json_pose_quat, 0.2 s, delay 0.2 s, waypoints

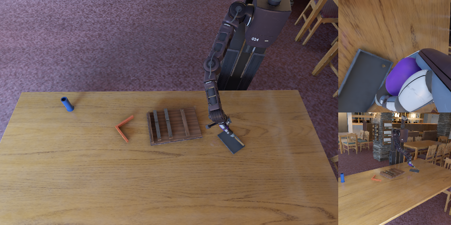R 544 -76 86, 33 65 -68, -86 -8 -50, 23, tips 14 21 104, 20 56 105, 5 57 104, -9 36 47, -18 35 42. Base. Camera 1162 -314 1180, -52 -9 -85, -21 98 2
{"arm": {"position": [0.544, -0.076, 0.086], "rotation": [0.392, -0.731, 0.554, 0.069], "gripper": 0.023, "thumb": [0.014, 0.021, 0.104], "index": [0.020, 0.056, 0.105], "middle": [0.005, 0.057, 0.104], "ring": [-0.009, 0.036, 0.047], "little": [-0.018, 0.035, 0.042]}, "base": [0.000, 0.000, 0.000]}

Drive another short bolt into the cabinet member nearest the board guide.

{"arm": {"position": [0.540, -0.085, 0.095], "rotation": [0.396, -0.730, 0.552, 0.068], "gripper": 0.008, "thumb": [0.013, 0.036, 0.100], "index": [0.019, 0.050, 0.103], "middle": [0.005, 0.049, 0.101], "little": [-0.018, 0.034, 0.043]}, "base": [0.000, 0.000, -0.001]}
